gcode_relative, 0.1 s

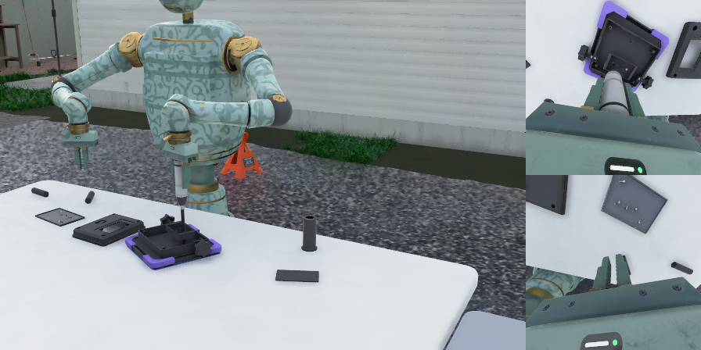R 352 -242 161, 0 0 -100, 50 -87 0, 11. L 455 264 209, 1 0 -100, -26 -97 0, 34. Base. Camera 1780 1328 742, -82 -49 -29, -51 86 -1

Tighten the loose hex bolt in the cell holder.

T2 G91 G1 X0.1 Y-0.1 Z-2.7 A0.0 B0.0 C0.0 S0.0
